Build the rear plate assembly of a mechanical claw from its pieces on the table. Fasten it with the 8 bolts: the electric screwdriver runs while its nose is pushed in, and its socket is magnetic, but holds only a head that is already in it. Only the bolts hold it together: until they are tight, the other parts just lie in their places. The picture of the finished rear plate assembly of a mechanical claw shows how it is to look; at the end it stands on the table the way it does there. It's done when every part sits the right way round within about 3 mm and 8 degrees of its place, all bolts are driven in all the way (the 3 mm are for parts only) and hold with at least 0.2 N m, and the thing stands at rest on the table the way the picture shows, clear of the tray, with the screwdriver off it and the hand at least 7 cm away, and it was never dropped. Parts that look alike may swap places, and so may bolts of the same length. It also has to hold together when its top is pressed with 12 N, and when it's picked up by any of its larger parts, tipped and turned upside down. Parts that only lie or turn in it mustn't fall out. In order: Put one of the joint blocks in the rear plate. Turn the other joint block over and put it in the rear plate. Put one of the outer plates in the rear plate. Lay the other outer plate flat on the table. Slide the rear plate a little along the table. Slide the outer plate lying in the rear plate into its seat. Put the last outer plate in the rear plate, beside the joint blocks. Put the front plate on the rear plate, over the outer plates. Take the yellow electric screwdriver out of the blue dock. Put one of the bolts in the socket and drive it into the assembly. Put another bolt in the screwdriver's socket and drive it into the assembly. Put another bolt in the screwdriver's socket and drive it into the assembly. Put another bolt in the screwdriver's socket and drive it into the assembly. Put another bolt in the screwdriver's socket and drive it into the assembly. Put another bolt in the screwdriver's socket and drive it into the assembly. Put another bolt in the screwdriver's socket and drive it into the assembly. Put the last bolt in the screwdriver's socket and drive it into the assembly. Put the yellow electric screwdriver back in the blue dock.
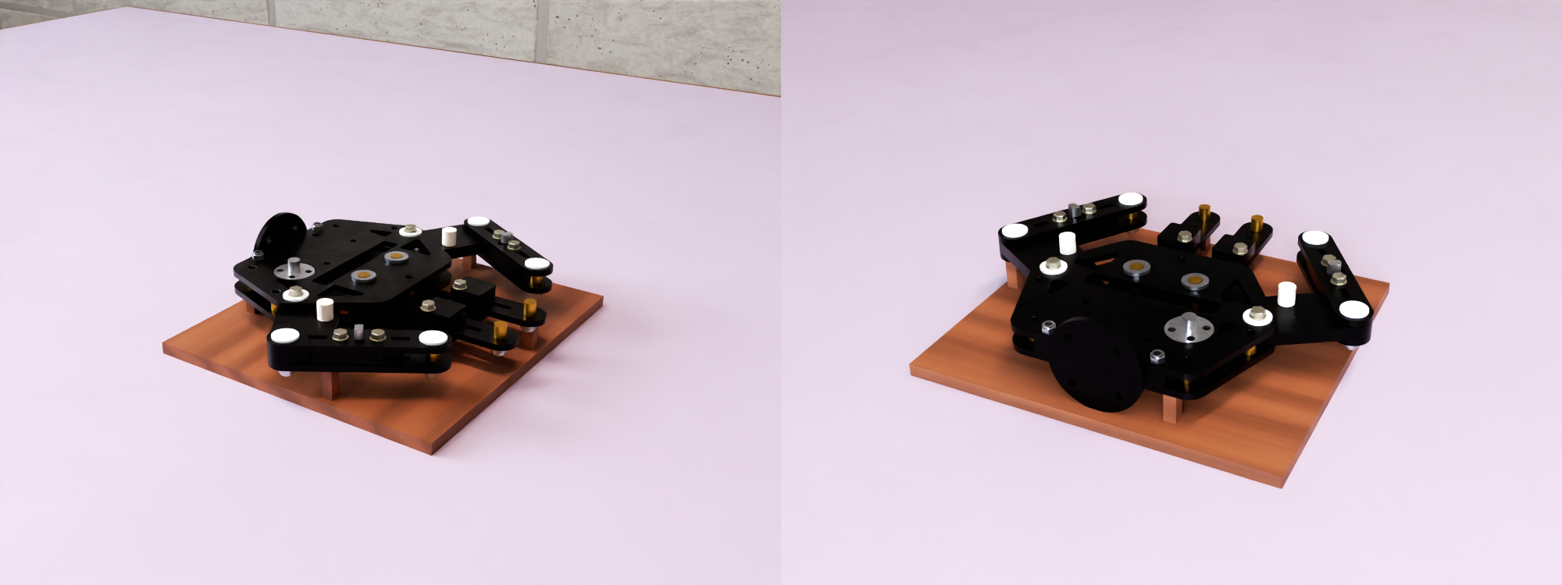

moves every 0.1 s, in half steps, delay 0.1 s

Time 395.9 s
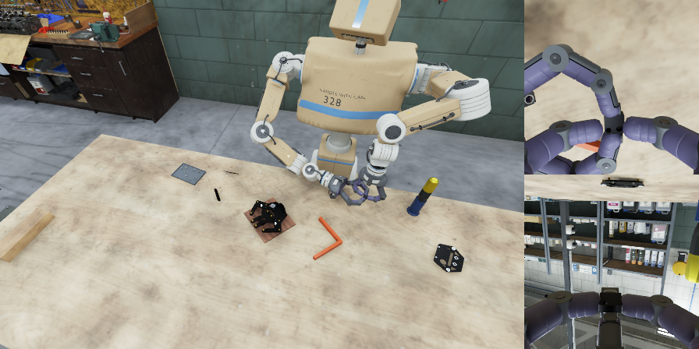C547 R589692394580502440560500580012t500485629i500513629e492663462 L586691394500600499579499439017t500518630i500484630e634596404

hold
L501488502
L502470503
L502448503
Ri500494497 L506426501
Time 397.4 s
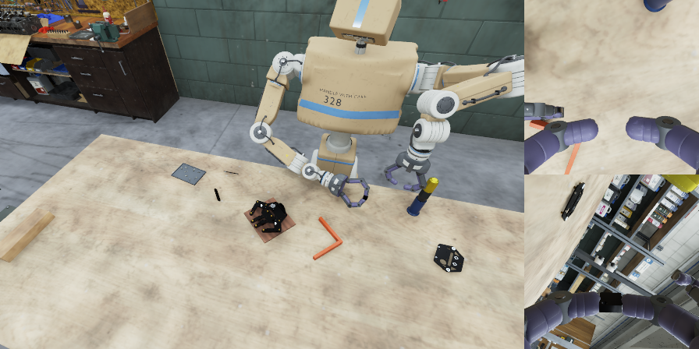C547 R589691394581501441521406527012t500485629i500513629e492670469 L608669387500600499579500439020t500519630i500482631e657583408

R500498503578500441500
R500498503578500441500e506514515
R500496503578500441500
R500496503578500441500
R500496503578500441500
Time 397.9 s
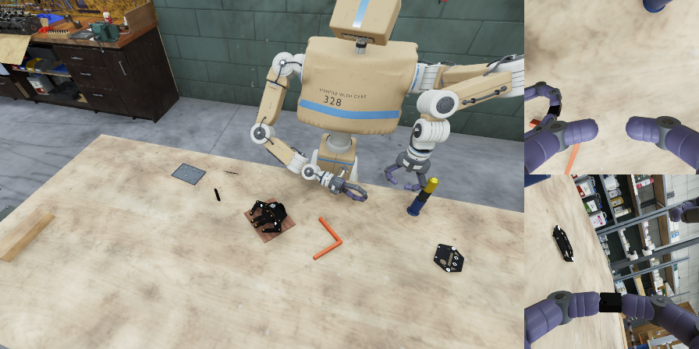C547 R589690393581500441474410465012t500485629i500513629e493673473 L608669387500600499579499439020t500519630i500482631e657583408

R500498503579500438500
R501496502577500440500e515516514
R501498502575500444500
R500498503564500452500
R500498503550500463500
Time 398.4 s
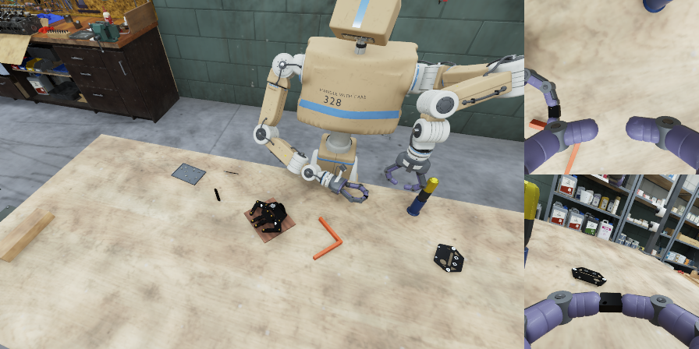C547 R588691393580499440441482421012t500485629i500513629e497679479 L608669387500600499579499439020t500519630i500482631e657583408

R500498503530500477500
R500498503513500490500
Rt500504499
hold
hold
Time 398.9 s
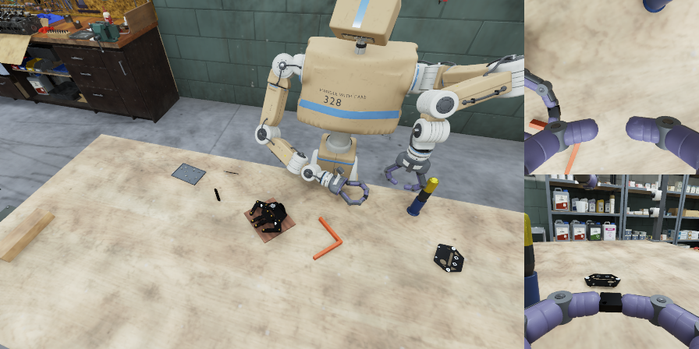C547 R588691393580499440440500420012t500484630i500513629e498680480 L608669387500600499579499439020t500519630i500482631e657583408

Rt500504498
hold
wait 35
Rt500505497
hold
hold
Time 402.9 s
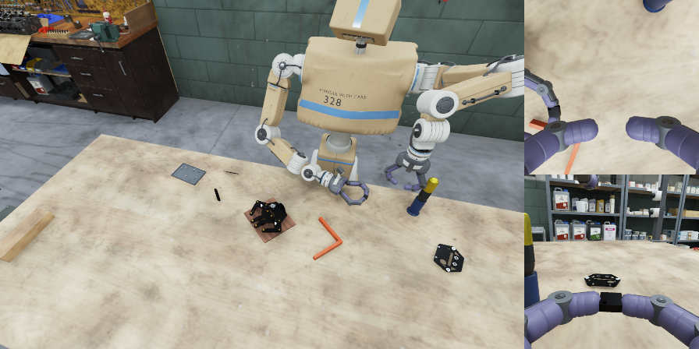C547 R588691393580499440440500420012t500485630i500513629e498680480 L608669387500600499579499439020t500519630i500482631e657583408

Rt500504498i500494498
R486500511503502500500
R466506521505504504500
R441514534509506508500i500494497e445494534
R421520544511508512500
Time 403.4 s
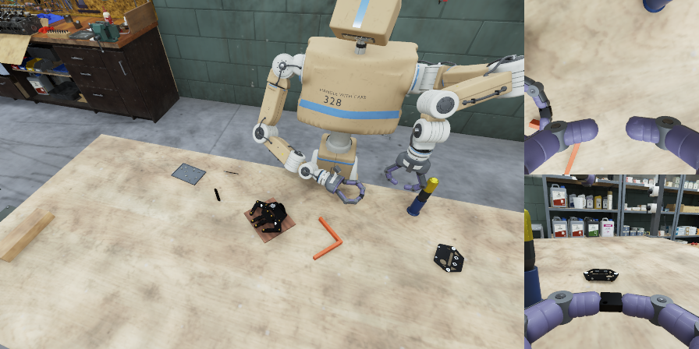C547 R581693397578504438438501422012t500485630i500514630e492680485 L608669387500600499579500439020t500519630i500482631e657583408

R413524548512510513500
R410526550512510513500
R413524550512510513500
R410522553512510513500e434466555
R410522550512510513500
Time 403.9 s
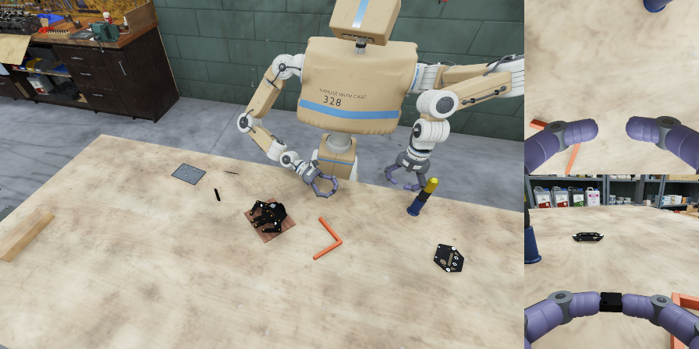C547 R558700409571521432431501428012t500485630i500513630e474674501 L608669388500600499579499439020t500519630i500482631e657583408

R410526550512510513500
R412526549512510513500
R409526548512510513500
R410526547512510513500 L501498502
R414528545512510513500
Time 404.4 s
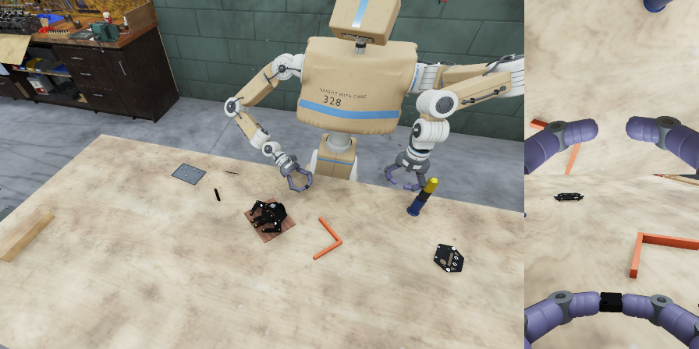C547 R533708422560537429424501435012t500485630i500513630e460662515 L607669388500600499579499439020t500519630i500482631e657583407

R433538538510508510500
R459550526506506505500
R482556513
R496556505501500502500
R503542500
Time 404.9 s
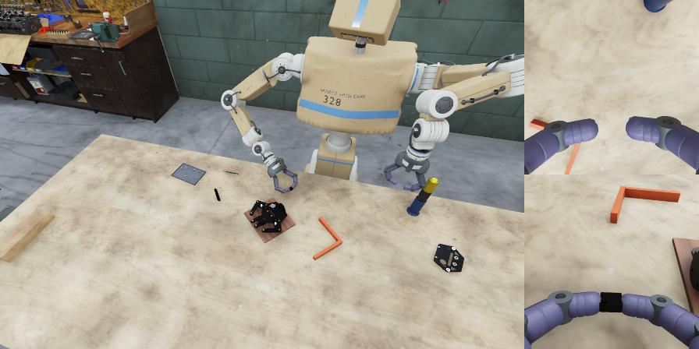C547 R522720428556543429421501438012t500485630i500513630e459660520 L607669388500600499579499439020t500519630i500482631e657583407

R504528502
R504512502
hold
R501498502
hold
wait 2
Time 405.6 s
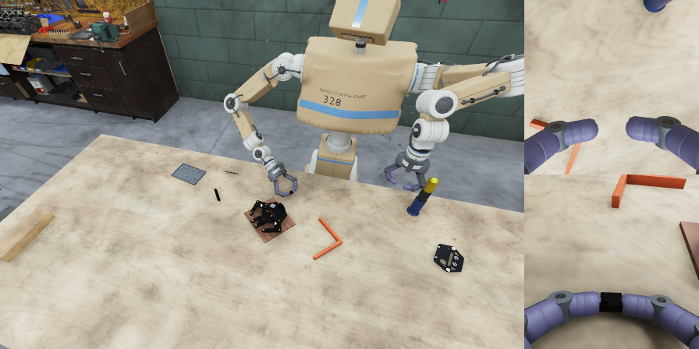C547 R523726428556544429421500438012t500485630i500513630e462663519 L607669388500600499579499439020t500519630i500482631e657583408

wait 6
Rt500503499i500495498
Rt500501499i500498499
Rt500499500i500501500
Rt500498500i500502500
Rt500499500i500501500
Rt500498500i500502500
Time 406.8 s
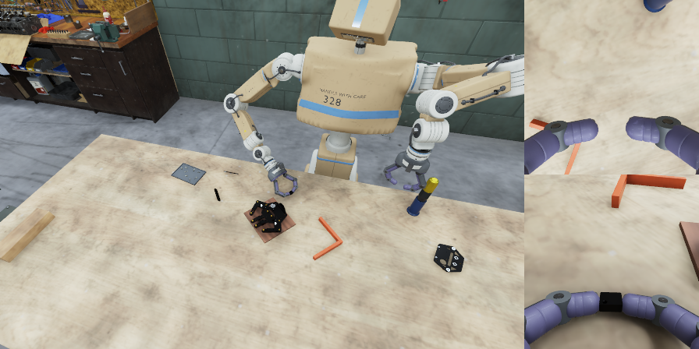C547 R523726428556544429421500438015t500483630i500515630e462663519 L607669388500600499579499439020t500519630i500482631e657583407

hold
Ri500502500
Rt500498500i500503500
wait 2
Ri500501501
R501494502500500503500
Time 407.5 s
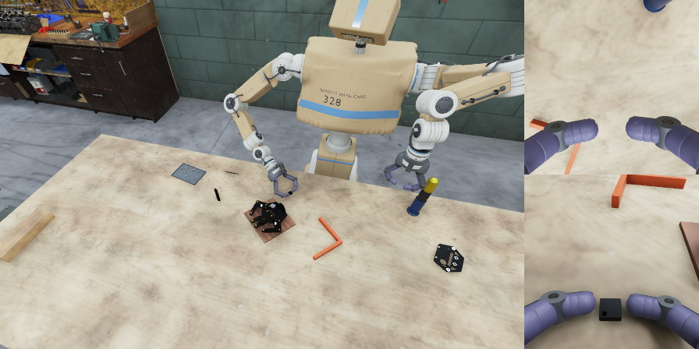C547 R523726428556544429421500438022t500480630i500519630e462663519 L607669388500600499579499439020t500519630i500482631e657583407

R499480506501498504500
R498466507501496512500e478472494
R499468506506488531500 Le494494502
R501478502510478550500
R503486500513468560500
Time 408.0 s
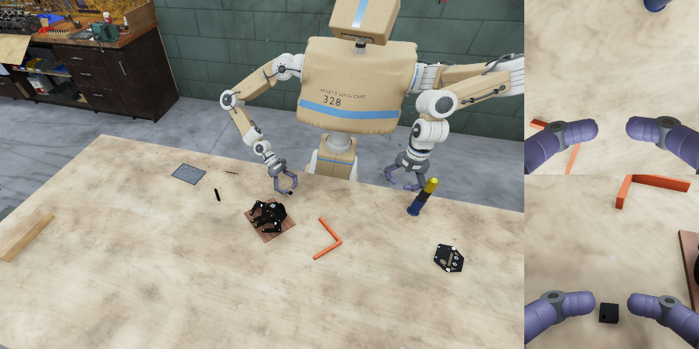C547 R522720429550558436429486431023t500480630i500520631e457657516 L607669388500600499579499439020t500519630i500482631e657582408

R503490500516464561500
R503492500517460560500
R500494500519458556500t500501500
R500492497524454555500
R502492496526452551500e545466346
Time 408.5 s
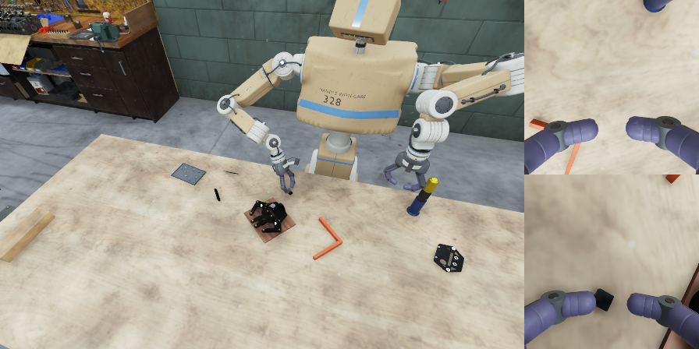C547 R522720429532587462470471409022t500480630i500519631e459654491 L607669387500600499579499439020t500519630i500482631e657582408

R503492498530450547500e554442342
R502494499534448545500i500499500e564424355
R501494502533444540500e569420376
R501498502528440534500e572422399
R501504502520438523500e559434428
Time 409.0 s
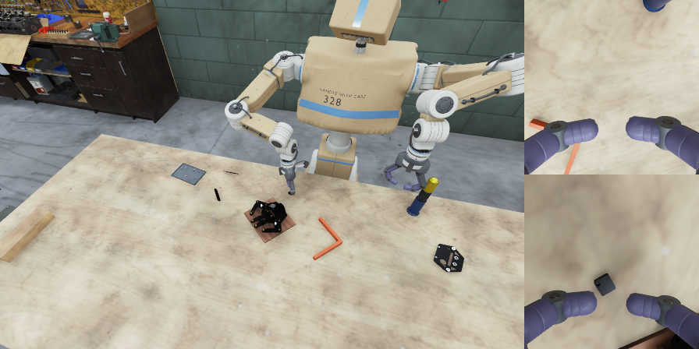C547 R522720429509599492520490402021t500481630i500519631e470641463 L608669387500600499579499439020t500519630i500482631e657582408

R502504499511440514500e544442452
R501506502505452506500e528458471
R501504504502466503500e515470484
R501502504503480500500
hold
